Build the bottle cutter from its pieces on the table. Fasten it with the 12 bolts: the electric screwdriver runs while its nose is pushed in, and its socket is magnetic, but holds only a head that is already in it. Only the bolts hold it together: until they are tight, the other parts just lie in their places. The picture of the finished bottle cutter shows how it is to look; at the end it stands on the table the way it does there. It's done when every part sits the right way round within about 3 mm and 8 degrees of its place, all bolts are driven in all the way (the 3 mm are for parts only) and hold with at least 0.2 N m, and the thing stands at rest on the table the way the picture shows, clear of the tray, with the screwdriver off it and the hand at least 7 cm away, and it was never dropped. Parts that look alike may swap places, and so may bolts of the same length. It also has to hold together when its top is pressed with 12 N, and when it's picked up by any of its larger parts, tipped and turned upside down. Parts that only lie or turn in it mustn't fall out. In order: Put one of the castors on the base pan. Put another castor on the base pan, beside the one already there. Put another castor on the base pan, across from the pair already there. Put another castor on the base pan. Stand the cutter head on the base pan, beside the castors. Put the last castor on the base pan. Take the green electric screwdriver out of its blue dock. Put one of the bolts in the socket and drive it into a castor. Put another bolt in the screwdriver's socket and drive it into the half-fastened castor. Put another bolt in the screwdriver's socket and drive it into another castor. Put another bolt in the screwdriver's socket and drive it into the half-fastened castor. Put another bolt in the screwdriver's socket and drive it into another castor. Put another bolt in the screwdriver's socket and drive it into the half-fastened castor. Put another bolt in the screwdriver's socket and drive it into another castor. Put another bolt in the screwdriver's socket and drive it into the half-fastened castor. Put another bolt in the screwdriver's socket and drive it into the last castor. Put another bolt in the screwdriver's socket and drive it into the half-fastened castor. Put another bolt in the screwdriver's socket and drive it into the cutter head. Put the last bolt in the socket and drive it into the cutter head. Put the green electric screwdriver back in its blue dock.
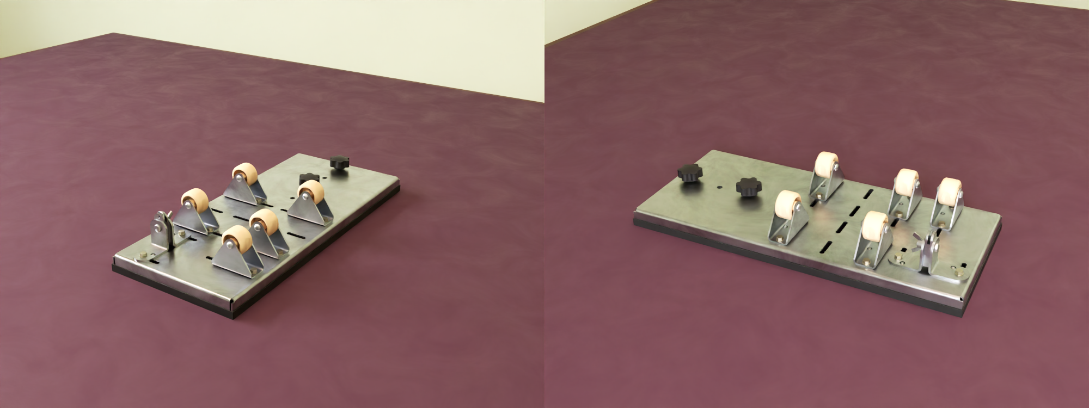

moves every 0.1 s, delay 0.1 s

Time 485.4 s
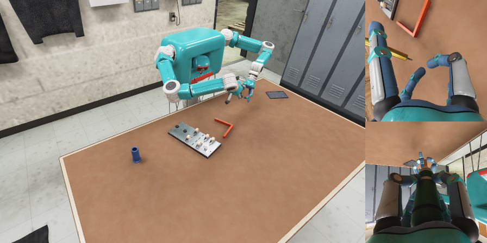C540 R582656506543564563470444577028t500479622i522500622m500520623r481500622e489639479 L602687535462577448435518574009t500511611i588500615m500489611r418500618e656639626

R486497487491493497500i457495463m501459466r541495465 L514524533502496501500r491500493
R481499482486490496500i457495463m501459466r541495465 L521522535505496501500
R475501478483486496500i457495463m501459466r541495465 L529517533507496499500i505500496r496500497
R472502475481483496500i457495463m501459466r540495465 L536511530509495498500i505500496r497500498
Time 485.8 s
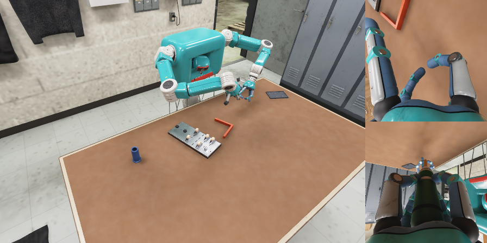C540 R576656500540570559460456580028t500479622i522500622m500520623r481500622e485636477 L609697548463578450432514572010t500511611i592500613m500488611r406500610e657640640

R471502474480482496500i457495463m501459466r540495465 L541507528511494497500i503500497
R470501474480481496500i457495463m501459466r540495465 L543505528511495496500i503500498
R470502474481480497500i457495463m501459466r541495465 L544504528511495495500
R470502474482479499500t500532478i457495463m501459466r540495465 L543504528511494495500
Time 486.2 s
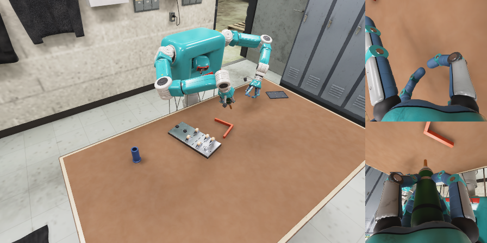C540 R564658488531584546437482576028t500479622i522500622m500520623r481500622e479632476 L626702560470586459427506568010t500511611i594500611m500488611r403500608e658634650

R471502473482479500500i457495463m501459466r540495465 L543503528511494496500
R471501473482478500500i457495463m501459466r540495465 L544503528511494496500
R470501474483477501500t500531479i457495463m501459466r541495465 L543504527510494495500e500488507
R470502475485477503500i457495463m501459466r541495465 L542504527510494494500
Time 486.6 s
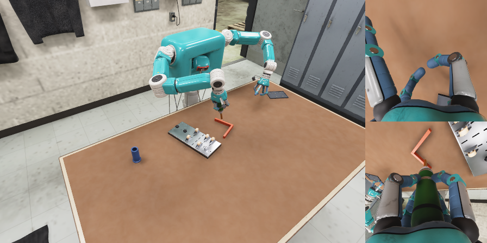C540 R551660476519594530416500554028t500479622i522500622m500520623r481500622e472628475 L646704573479594472421500561010t500511611i596500609m500488611r403500608e657629656

R471502474485477504500t500531478i457495462m501459466r541495465 L543503527510494494500
R471500474486477504500t500532478i457495463m501459466r540495465 L543502527510494494500
R471502476487477505500i457495463m501459466r541495465 L543504527510494494500
R474503479489479505500t500531478i457495462m501459466r541495465 L542505527510494494500
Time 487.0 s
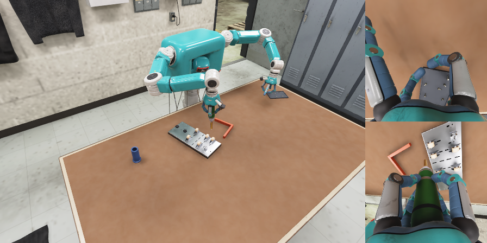C540 R538662464507599513402504522028t500479622i522500622m500520623r481500622e466626475 L665707584489598485416499554010t500511611i596500608m500488611r403500608e657626658

R479502482491483505500i457495462m501459466r541495465 L540505526509494494500
R486501488494489504500i457495462m501459466r541495465 L534504522507495495500
R492502494497494502500i457495462m501459466r541495465 L526504516505496496500
R496503498499497501500i457495462m501459466r541495465 L515506509503498497500
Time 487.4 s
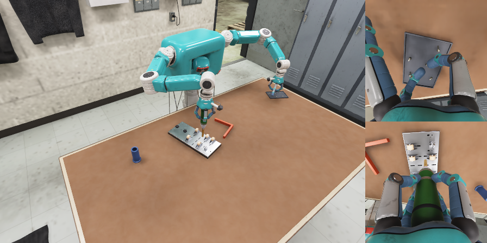C540 R529664456498600500400498496028t500479622i522500622m500520623r481500622e462624476 L682709595497600497411499546010t500511611i596500608m500488611r403500608e657627658

R499503500i457495462m501459466r541495465 L505506504
R500501501i457495462m501459466r541495465 L501505502
R500500501i457495462m501459466r541495465 L500503501
Ri457495462m501459466r541495465
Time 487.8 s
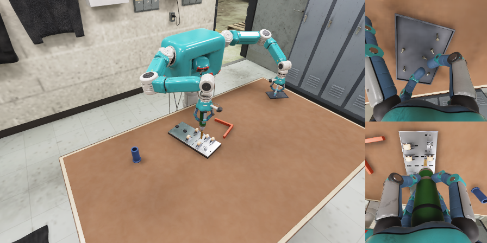C540 R528667455497600499400497494028t500479622i522500622m500520623r481500622e461625476 L686712598500600500411500545010t500511611i596500608m500488611r403500608e657628657

Ri457495462m501459466r541495465
Ri457495462m501459466r541495465 L499498501
Ri457495462m501459466r541495465
Ri457495462m501459466r541495465
Ri457495462m501459466r541495465
Ri457495462m501459466r541495465
Ri457495462m501459466r541495465
Ri457495462m501459466r541495465
Ri457495462m501459466r541495465
Ri457495462m501459466r541495465
Ri457495462m501459466r541495465
Ri457495462m501459466r541495465
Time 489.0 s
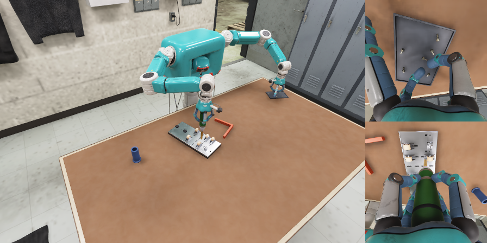C540 R528667455497600499400497494028t500479622i522500622m500520623r481500622e461625476 L686713598500600500411500545010t500511611i596500608m500488611r403500608e657629657

Ri457495462m501459466r541495465
Ri457495462m501459466r541495465
Ri457495462m501459466r541495465
R499497501i457495462m501459466r541495465
R499502501i457495462m501459466r541495465
R499508500i457495462m501459466r541495465
R499512500i457495462m501459466r541495465
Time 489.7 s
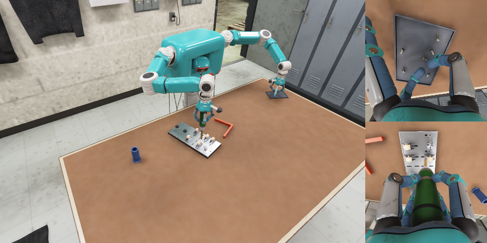C540 R528668455497600499400497494028t500479622i522500622m500520623r481500622e461625476 L686713598500600500411500545010t500511611i596500608m500488611r403500608e657629657

R499511501i457495462m501459466r541495465
R499509501i457495462m501459466r541495465
R500506501i457495462m501459466r541495465
R500503501i457495462m501459466r541495465
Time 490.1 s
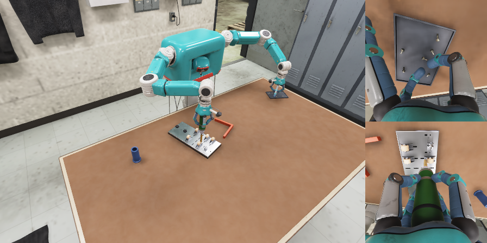C540 R528674455497600499400497494028t500479622i522500622m500520623r481500622e461628476 L686713598500600500411500545010t500511611i596500608m500488611r403500608e657629657

R500501501i457495462m501459466r541495465
R499500501i457495462m501459466r541495465
R499499501i457495462m501459466r541495465
Ri457495462m501459466r541495465
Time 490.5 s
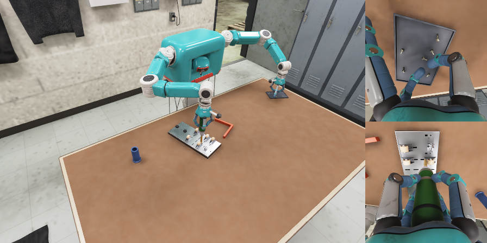C540 R528676455497600499400497494028t500479622i522500622m500520623r481500622e461629476 L686713598500600500411500545010t500511611i596500608m500488611r403500608e657629657

R500498500i457495462m501459466r541495465
R500499500i457495462m501459466r541495465
R499500501i457495462m501459466r541495465
R499499501i457495462m501459466r541495465
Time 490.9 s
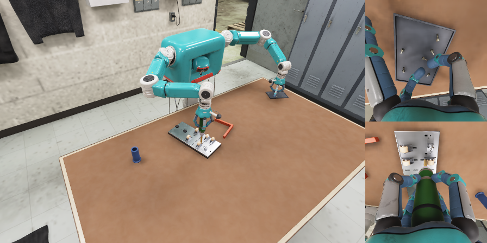C540 R528677455497600499400497494028t500479622i522500622m500520623r481500622e461629476 L686713598500600500411500545010t500511611i596500608m500488611r403500608e657629657

Ri457495462m501459466r541495465
Rt500531479i457495462m501459466r541495465
Ri457495462m501459466r541495465
Ri457495462m501459466r541495465
R500498501i457495462m501459466r541495465
R500500501i457495462m501459466r541495465
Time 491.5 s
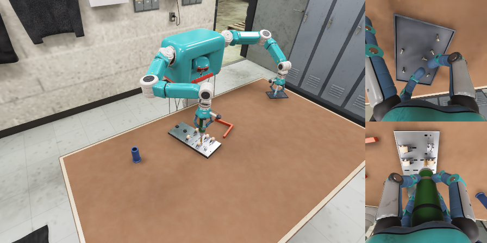C540 R528678455497600499400497494028t500479622i522500622m500520623r481500622e461630476 L686713598500600500411500545010t500511611i596500608m500488611r403500608e657629657

R499503501t500531478i457495462m501459465r541495465
R499504501i457495462m501459465r541495465
R499505501t500531479i457495463m501459466r541495465
Ri457495463m501459466r541495465
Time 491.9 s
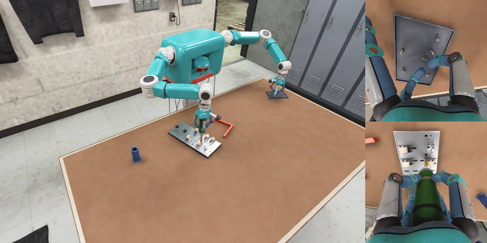C540 R528679455497600499400497494028t500479621i522500622m500520623r481500622e461630476 L686713598500600499411500545010t500511611i596500608m500488611r403500608e657629657

R499504501500500500500i457495463m501459466r541495465
R499504501i457495462m501459465r540495465
R499504501i457495462m501459466r540495465
R499504501i457495462m501459465r540495465
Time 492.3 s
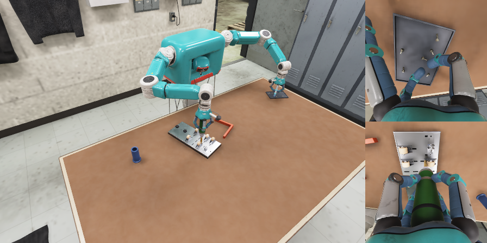C540 R528680455497600499400497494028t500479622i522500622m500520623r481500622e460631476 L686713598500600499411500545010t500511611i596500608m500488611r403500608e657629657

R499505501i457495463m501459466r540495465
Ri457495463m501459466r540495465
Ri457495463m501459466r540495466
Ri457495462m501459465r540495465
